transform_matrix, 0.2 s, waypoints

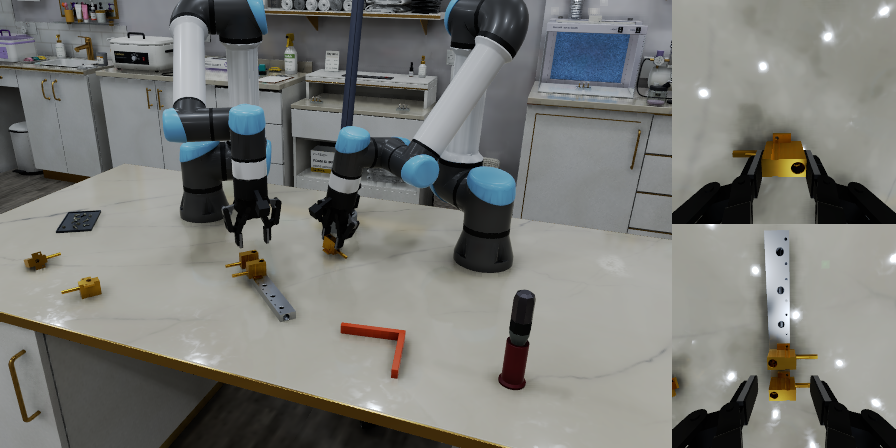R 386 -69 120, 0 0 -100, 73 -69 0, 57. L 174 47 51, -7 -21 -98, -42 -88 22, 42. Camera 1453 545 674, -86 -33 -39, -36 93 1
right matrix: 0.687 0.726 0.003 0.386 0.726 -0.687 0.000 -0.069 0.002 0.002 -1.000 0.120; gripper: 0.057
left matrix: 0.907 -0.417 -0.069 0.174 -0.421 -0.883 -0.209 0.047 0.026 0.218 -0.976 0.051; gripper: 0.042

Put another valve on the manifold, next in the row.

right matrix: 0.679 0.734 -0.003 0.397 0.734 -0.679 0.001 -0.077 -0.001 -0.003 -1.000 0.121
left matrix: 0.907 -0.417 -0.064 0.176 -0.421 -0.883 -0.208 0.044 0.030 0.216 -0.976 0.077; gripper: 0.032
